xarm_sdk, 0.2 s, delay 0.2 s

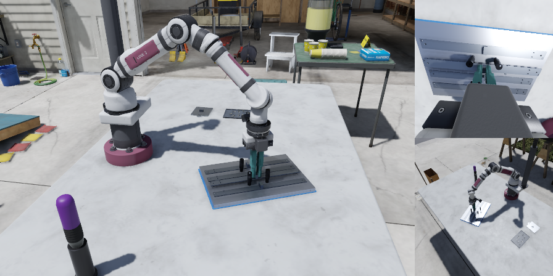R 466 -108 798, 0 0 -100, -91 -41 0, 7. Camera 501 -946 1355, -19 87 -46, 98 20 -3
arm.set_servo_cartesian([466.4, -107.8, 798.3, -179.9, 0.1, -65.6])
arm.set_gripper_position(75)

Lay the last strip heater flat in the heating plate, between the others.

arm.set_servo_cartesian([466.8, -108.7, 793.1, -179.8, 0.1, -65.6])
arm.set_gripper_position(0)
